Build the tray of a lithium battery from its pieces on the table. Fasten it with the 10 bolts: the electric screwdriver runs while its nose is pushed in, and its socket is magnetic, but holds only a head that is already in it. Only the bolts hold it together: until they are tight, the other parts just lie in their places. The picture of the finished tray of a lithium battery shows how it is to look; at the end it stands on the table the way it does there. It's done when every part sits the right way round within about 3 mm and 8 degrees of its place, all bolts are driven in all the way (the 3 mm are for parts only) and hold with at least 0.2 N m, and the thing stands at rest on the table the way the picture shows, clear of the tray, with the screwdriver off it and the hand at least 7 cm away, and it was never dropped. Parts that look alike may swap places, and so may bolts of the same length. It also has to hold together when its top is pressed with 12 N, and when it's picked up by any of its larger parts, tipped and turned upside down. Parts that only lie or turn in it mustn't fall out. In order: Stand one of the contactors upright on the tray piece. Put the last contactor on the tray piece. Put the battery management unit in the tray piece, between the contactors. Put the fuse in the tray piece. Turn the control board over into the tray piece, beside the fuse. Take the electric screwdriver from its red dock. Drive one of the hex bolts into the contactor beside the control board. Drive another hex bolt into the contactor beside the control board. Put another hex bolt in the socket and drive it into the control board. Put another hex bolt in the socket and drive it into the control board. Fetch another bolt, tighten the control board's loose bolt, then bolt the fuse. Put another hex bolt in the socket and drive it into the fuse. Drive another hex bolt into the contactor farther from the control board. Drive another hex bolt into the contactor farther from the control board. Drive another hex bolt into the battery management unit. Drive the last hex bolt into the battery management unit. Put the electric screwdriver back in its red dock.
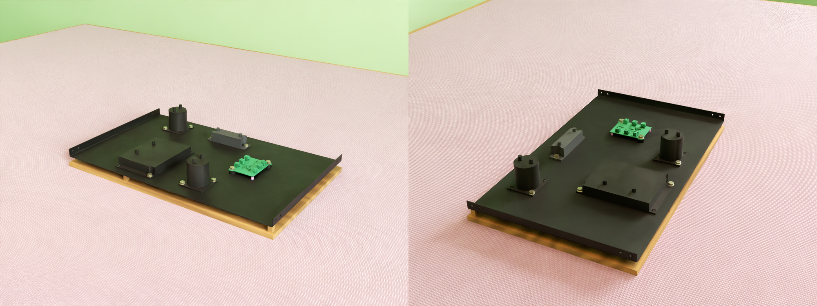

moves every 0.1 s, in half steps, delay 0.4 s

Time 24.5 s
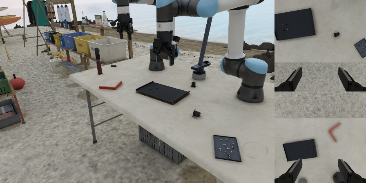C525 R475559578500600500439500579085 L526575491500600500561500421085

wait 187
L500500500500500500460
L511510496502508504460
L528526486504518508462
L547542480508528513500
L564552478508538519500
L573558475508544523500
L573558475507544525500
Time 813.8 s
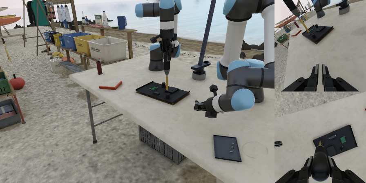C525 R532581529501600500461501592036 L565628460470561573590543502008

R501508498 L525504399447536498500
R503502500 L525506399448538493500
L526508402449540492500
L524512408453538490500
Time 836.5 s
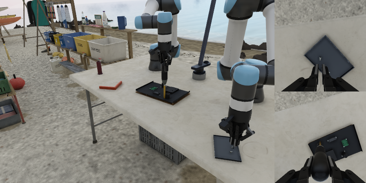C525 R531595531500600500461500592036 L586635409499600499450500586008

R496448499 L500514500
R497450500 L500512500
R500464500 L500508500
R500484500 L500506500
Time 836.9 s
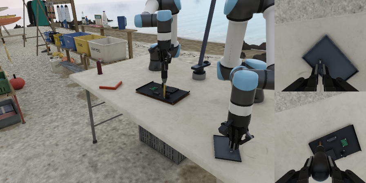C525 R531590531500600500461500592036 L586641409499600499450500586008

L500504500
hold
hold
hold
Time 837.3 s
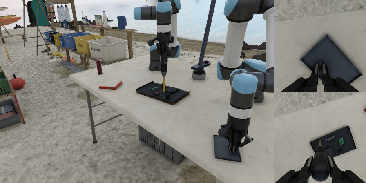C525 R530582531500600500461500592036 L586643409499600499450500586008

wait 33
L500500500500500500492
hold
hold
hold
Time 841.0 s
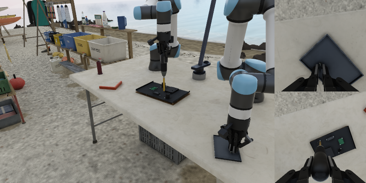C525 R530582531500600500461500592036 L586644409499600499450500586008

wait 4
L500500500500500500507
hold
hold
hold
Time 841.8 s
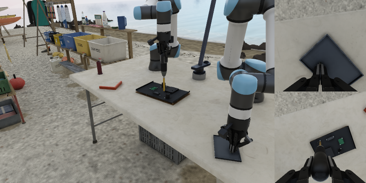C525 R530582531500600500461500592036 L586644409499600499450500586002

hold
hold
hold
hold
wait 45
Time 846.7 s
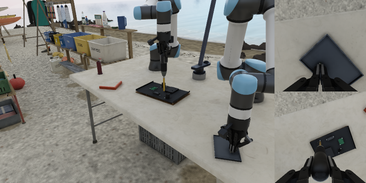C525 R530582531500600500461500592036 L586644409499600499450500586002

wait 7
L500502500
L500504500
L500506500
hold
L500502500
L500496500
L500488500500500500490
L500480500
L500476500
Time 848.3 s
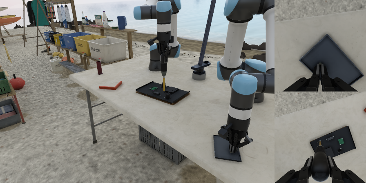C525 R530582531500600500461500592036 L586644409499600499450500586002

L500474500
L500478500
L500484500
L500490500
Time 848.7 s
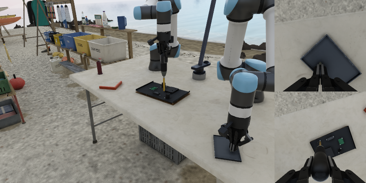C525 R530582531500600500461500592036 L586641409499600499450500586002

hold
hold
hold
hold
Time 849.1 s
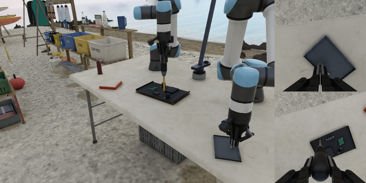C525 R530582531500600500461500592036 L586637409499600499450500586002

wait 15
L500498503
L495488514506506502500
L489478529514516505500
L482478554523528512500
L476482577533538519500
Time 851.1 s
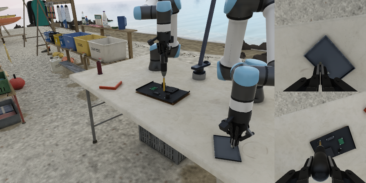C525 R530582531500600500461500592036 L586636409499600499450500586002

L469486589537544525500
L464490593536544529500
L462494594535542533500
L462494594535542536500
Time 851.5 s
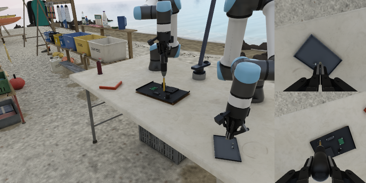C525 R530582531500600500461500592036 L583632418494599512464486592002

L465494594533542539500
L468494593533540542500
L468490596531536545500
L471488596530534547500
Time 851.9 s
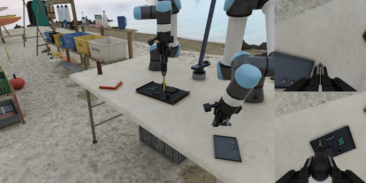C525 R530582531500600500461500592036 L575630438482590540501460591002

L471488596527530550500
L468492596528528553500
L468492596527524555500
L469492599528522556500
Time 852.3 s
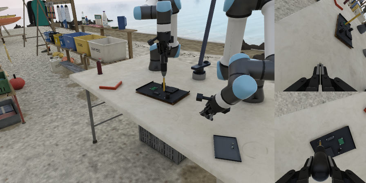C525 R530582531500600500461500592036 L567628461471568567546448572002

L468488593527518557500
L469488589524514558500
L471492586523510557500
L475496584522506554500
